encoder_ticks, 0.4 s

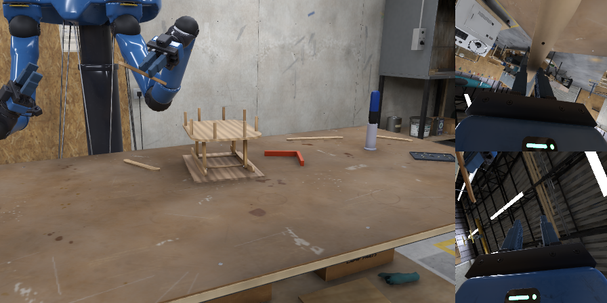R joints -19 31 63 141 -75 -53, 586 107 332, 0 65 76, -65 -58 49, 38. L joints 42 40 106 55 -104 -15, 603 451 341, 77 -36 -52, 26 93 -26, 20. Torso joints 568. Base. Camera 1684 775 406, -96 -9 -26, -9 100 0
1827,2400,2760,3651,1194,1445,38,2530,2500,3253,2672,868,1880,20,568,0,0,2048

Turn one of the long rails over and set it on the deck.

1827,2400,2759,3651,1193,1444,38,2623,2525,3232,2607,840,1836,0,568,0,0,2048
